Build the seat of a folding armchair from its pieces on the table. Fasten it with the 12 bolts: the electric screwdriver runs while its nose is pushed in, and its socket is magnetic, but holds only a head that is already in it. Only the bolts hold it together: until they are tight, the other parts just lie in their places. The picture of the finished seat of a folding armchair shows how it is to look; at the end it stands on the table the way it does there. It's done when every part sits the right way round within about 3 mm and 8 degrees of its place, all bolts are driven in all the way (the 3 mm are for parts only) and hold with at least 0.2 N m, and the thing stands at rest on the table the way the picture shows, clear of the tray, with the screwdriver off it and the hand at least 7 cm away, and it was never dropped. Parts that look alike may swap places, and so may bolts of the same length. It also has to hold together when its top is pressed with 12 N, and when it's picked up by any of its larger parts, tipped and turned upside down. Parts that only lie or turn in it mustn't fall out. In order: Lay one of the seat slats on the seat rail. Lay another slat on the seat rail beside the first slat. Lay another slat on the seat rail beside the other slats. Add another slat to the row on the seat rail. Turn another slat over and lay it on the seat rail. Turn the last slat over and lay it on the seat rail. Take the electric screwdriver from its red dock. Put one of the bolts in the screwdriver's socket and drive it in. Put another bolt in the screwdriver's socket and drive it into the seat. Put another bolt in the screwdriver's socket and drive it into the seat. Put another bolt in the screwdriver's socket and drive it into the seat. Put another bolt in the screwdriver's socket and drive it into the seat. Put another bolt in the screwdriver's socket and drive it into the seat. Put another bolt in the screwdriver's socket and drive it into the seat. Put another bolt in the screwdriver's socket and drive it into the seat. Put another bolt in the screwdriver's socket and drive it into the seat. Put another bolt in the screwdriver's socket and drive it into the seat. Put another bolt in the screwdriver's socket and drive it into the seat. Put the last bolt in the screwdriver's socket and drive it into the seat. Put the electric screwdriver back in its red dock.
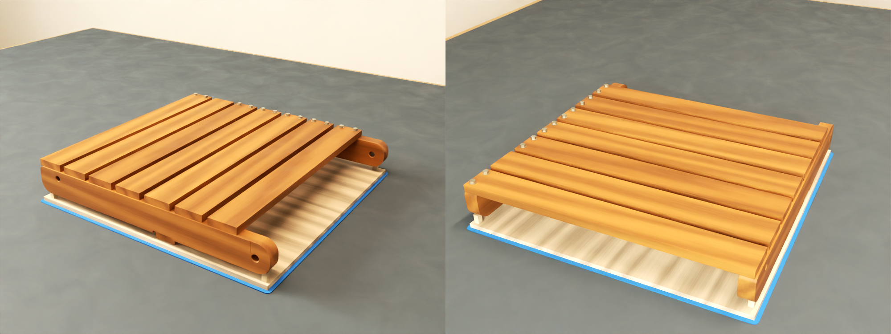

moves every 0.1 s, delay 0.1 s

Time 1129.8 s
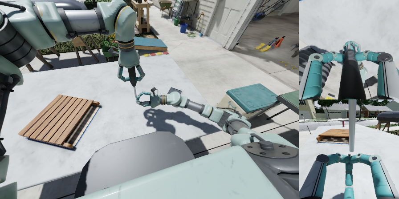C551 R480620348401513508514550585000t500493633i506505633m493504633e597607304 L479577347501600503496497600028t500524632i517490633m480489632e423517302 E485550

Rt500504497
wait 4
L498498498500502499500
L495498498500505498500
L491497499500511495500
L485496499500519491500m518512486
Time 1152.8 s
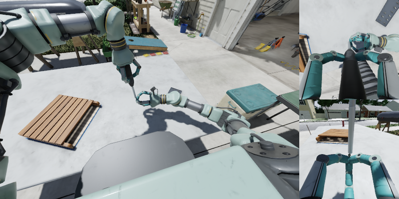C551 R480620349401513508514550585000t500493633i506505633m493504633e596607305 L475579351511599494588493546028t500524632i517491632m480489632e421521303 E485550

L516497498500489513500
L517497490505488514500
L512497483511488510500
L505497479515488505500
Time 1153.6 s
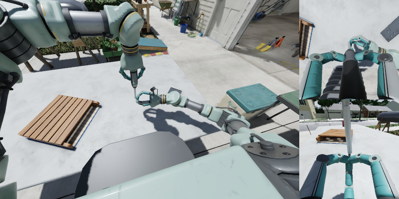C551 R479620349401513508514550585000t500493633i506505633m493504633e595607305 L479579345497600509570496571028t500524632i517491632m480490632e422515301 E485550

L486498511490487488500
L493499516486487493500
L503499517485488501500
L511498515487488509500
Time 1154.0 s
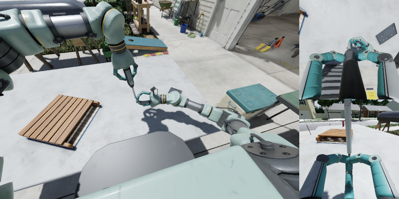C551 R480620349401513508514550585000t500493633i506505633m493504633e596607305 L475579348511599501556493583028t500524632i517491632m480490632e416521301 E485550

L518496507494488514500
L520496498501487516500
L516497487509487513500
L508498480514488508500
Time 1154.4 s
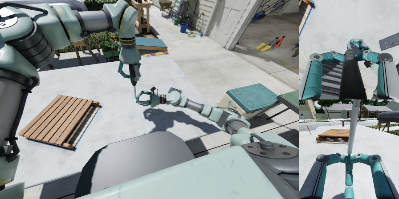C551 R479620349401513508514550585000t500493633i506505633m493504633e596607304 L480579351498600491541509591028t500524632i517491632m480490632e433518304 E485550

L497498479516488499500e469499494
L489498482514488492500
L482498490508487487500
L481498499501487485500
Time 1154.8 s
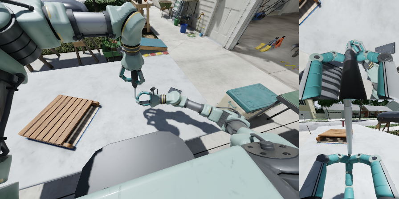C551 R479620349401513508514550585000t500493633i506505633m493504633e595607305 L480579345495600508525493596028t500524632i517491632m480490632e424516302 E485550

L487497508493487490500
L497497512489487496500
L505496509491488503500
L508496502496490506500
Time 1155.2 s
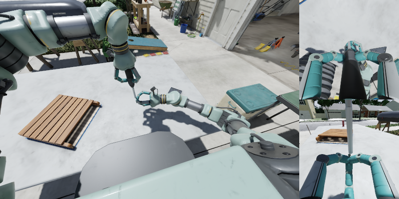C551 R480620349401513508514550585000t500493633i506505633m493504633e597607305 L476579347507600504507496600028t500524632i517491632m480490632e417521302 E485550

L506495498500494505500
L501494497501497502500
L498494498
L498495499
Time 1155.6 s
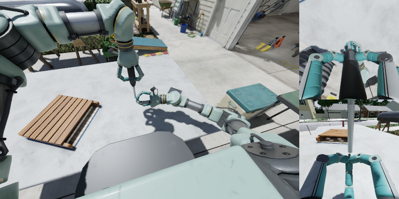C551 R479620349401513508514550585000t500493633i506505633m493504633e596607305 L478578348501600501498499600028t500524632i517491632m480490632e423519303 E485550

L500496499
hold
hold
hold
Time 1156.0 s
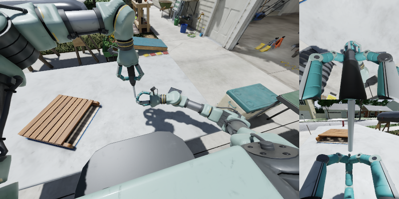C551 R479620349401513508514550585000t500493633i506505633m493504633e596607305 L478577348501600501498499600028t500524632i517491632m480490632e423518303 E485550

hold
hold
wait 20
L498498498500502499500
L496498498500505498500
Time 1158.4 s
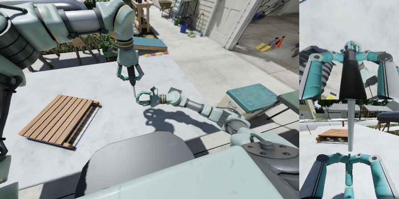C551 R479620349401513508514550585000t500493633i506505633m493504633e596607305 L478577348501600501498499600028t500524632i517491632m480490632e423518303 E485550

L491497498500511495500
L485496498500518492500
R499493499 L480495497501524489500
R499482499 L478495497502528487500
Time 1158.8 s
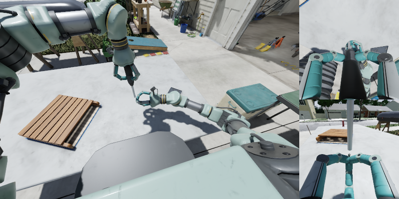C551 R479620349401513508514550585000t500493633i506505633m493504633e596607305 L474576348509600500515499599028t500524632i517491632m480490632e418520301 E485550

R500482500 L477495498504530485500
R501499500 L477495498505530485500
R501513500 L477496499506530485500
R500512499 L477497500508529485500
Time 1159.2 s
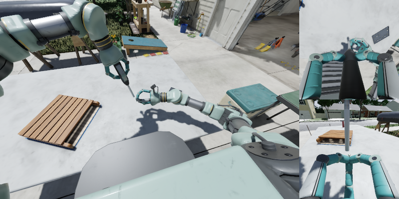C551 R480617349401514508514550585000t500493633i506505633m493504633e597604306 L467575348527596498550488586028t500524632i517491632m480490632e405525297 E485550

R500504499 L477497501510529485500
L477497500511528485500i482512486
L480498499511525487500
L485502498509520489500
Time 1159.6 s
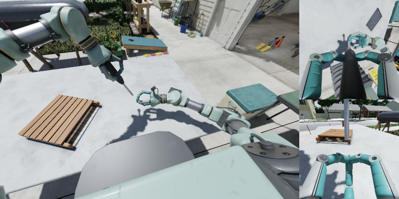C551 R480619349401513508514550585000t500493633i506505633m493504633e596606305 L458575348545589496573466559028t500524632i517491632m480490632e395531293 E485550

L493504498506513493500
L499505498
L502503498501502499500
L502501498
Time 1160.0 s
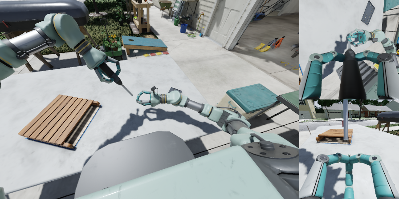C551 R480619349401513508514550585000t500493633i506505633m493504633e596606305 L456577348551586495578456544028t500524632i517491632m480490632e391536291 E485550

hold
hold
hold
hold
hold
hold
hold
hold
hold
hold
hold
hold
hold
hold
hold
hold
hold
hold
hold
Lm519512486
hold
hold
hold
hold
hold
hold
hold
hold
hold
hold
Lt500484490
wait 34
R503499499
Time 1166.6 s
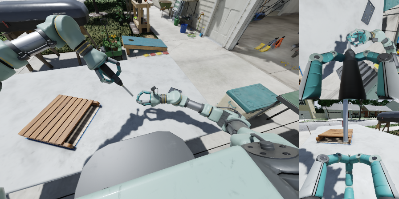C551 R480619349401513508514550585000t500493633i506505633m493504633e596606305 L456577348551586495578456544028t500523632i517491632m480489632e391537291 E485550

R509498498
R518499501499501496500e513486502
R527501507496501488500
R534504515492502481500
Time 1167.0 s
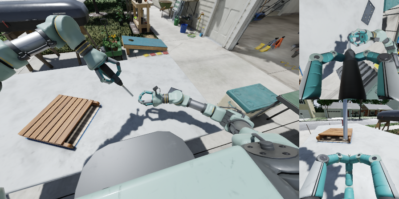C551 R484620350402517509516551585000t500493633i506505633m493504633e599605304 L456578348551586495578456544028t500523632i517491632m480489632e391537291 E485550

R538506520490502477500
R540508523489503476500
R540509524489504475500
R540509524490505475500
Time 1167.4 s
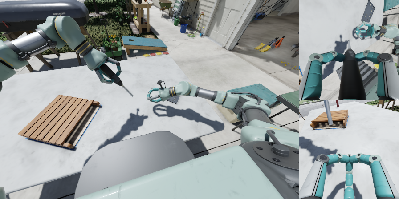C551 R499624358411545508534554577000t500493633i506504633m493504633e607587311 L456578348551586495578456544028t500523632i517491632m480489632e390537291 E485550

R539508523491506475500
R539507522491506475500
R538507523491507474500
R537507523492507474500
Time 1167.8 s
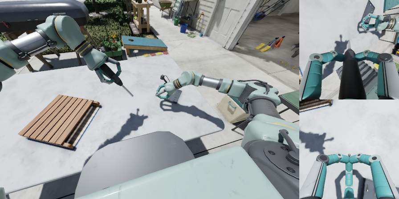C551 R515628367431572506556548567000t500493633i506504633m493504633e608574316 L456578348551586495578456544028t500523632i517491632m480489632e390537291 E485550

R537506524493507474500
R538506524493508474500
R538507524494509475500
R538509523495509475500
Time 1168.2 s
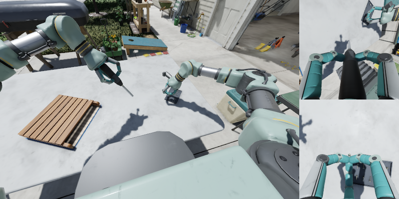C551 R531632377459591504576532556000t500493633i506504633m493504633e603565322 L456578348551586495578456544028t500523632i517491632m480489632e390537291 E485550

R538508521496508474500
R536508519496508475500
R529510516497507479500
R520514512499505485500
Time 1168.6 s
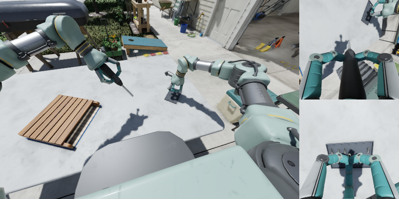C551 R546636385490600501589508545000t500493633i506504633m493504633e594559329 L456578348551586495578456544028t500523632i517491632m480489632e390537291 E485550

R510517506500502492500
R504516501
R500513498
R498509498
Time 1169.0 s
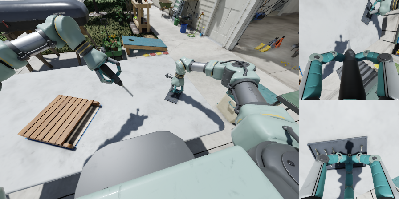C551 R551642388500600500591500542000t500493633i506504633m493504633e588561331 L456578348551586495578456544028t500523632i517491632m480489632e391537291 E485550

R498505498
R499503498
R500502498
hold
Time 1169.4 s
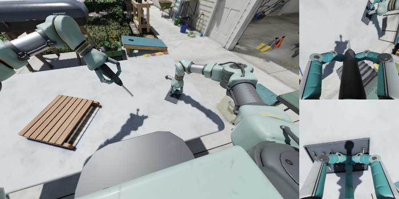C551 R550645388500600500590499543000t500493633i506504633m493504633e587562331 L456578348551586495578456544028t500523632i517491632m480489632e390537291 E485550

hold
hold
hold
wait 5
Rt500503498i497497497m504498497
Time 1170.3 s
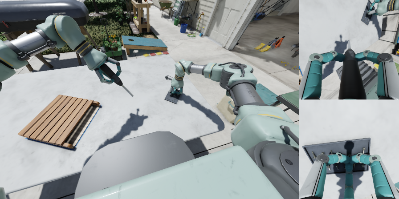C551 R550645388500600500590499543000t500493633i506504633m493504633e587563331 L456578348551586495578456544028t500523632i517491632m480489632e390537291 E485550

Rt500501499i499498499m502499499
Rt500496500i504501500m497502500
hold
hold
hold
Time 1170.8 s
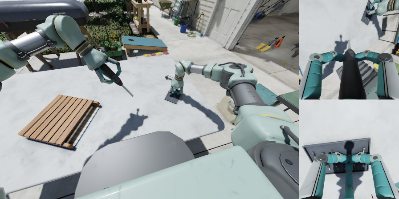C551 R550645388500600500590499543004t500490633i508505633m491505633e587563331 L456578348551586495578456544028t500523632i517491632m480489632e390537291 E485550

Rt500497500i503502500m497502500
hold
Rm498501500
hold
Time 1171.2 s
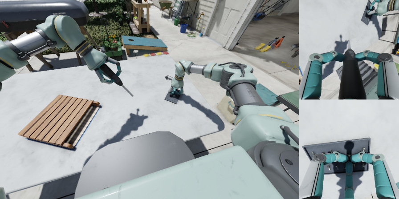C551 R550645388500600500590499543011t500487633i512507633m488507633e587563331 L456578348551586495578456544028t500523632i517491632m480489632e390537291 E485550

Rt500497500i502501500m498501500
hold
hold
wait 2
R500497499
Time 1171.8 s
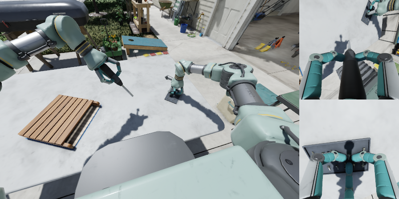C551 R550645388500600500590499543016t500484633i513508633m486508633e587563331 L456578348551586495578456544028t500523632i517491632m480489632e390537291 E485550

R500494499t500501500m501500500
R500490498
R501486498t500503500i498499500m502499500
R501484498t500503498i496498497m503498498
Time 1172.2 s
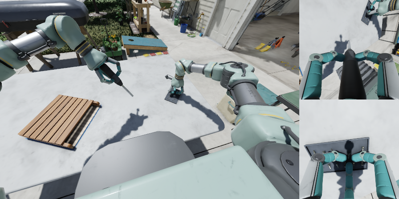C551 R550643388500600501590499543015t500484633i513508633m487508633e588562331 L456578348551586495578456544028t500523632i517491632m480489632e390537291 E485550

R500483499t500504497i494496496m505497496 Lm519511486
R500488499t500505496i493495495m507496495
Rt500504498m505497497
Rt500498502i503502503m497501503
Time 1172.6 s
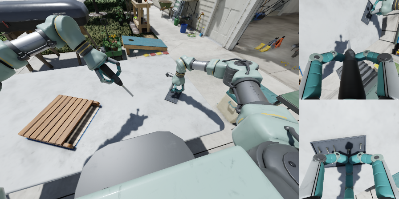C551 R551639388500600501590499543002t500490630i507504629m492504629e589559331 L456578348551586495578456544028t500523632i517491633m481489632e390537291 E485550

hold
Ri504503503
Rt500499501
hold
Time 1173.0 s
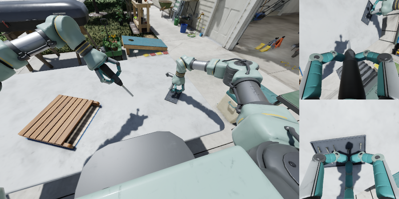C551 R551639388500600500590499543009t500487632i511506632m489506632e589559331 L456578348551586495578456544028t500523632i517491633m481489632e390537291 E485550

hold
hold
hold
hold
Lm519512486
hold
hold
hold
hold
hold
hold
hold
hold
hold
Li482511486
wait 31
R499502498500501500500
R499506498500503500500
R499509498500503500500
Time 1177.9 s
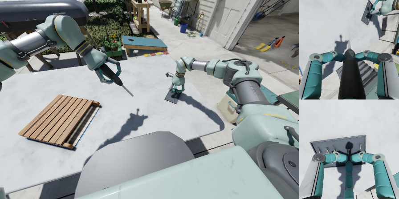C551 R551639388500600500591499542010t500487632i511506632m489506632e589559331 L456578348551586495578456544028t500523632i517490633m480489632e390537291 E485550

R499509498500503500500
R499508498500503500500
R499506499
R499504499
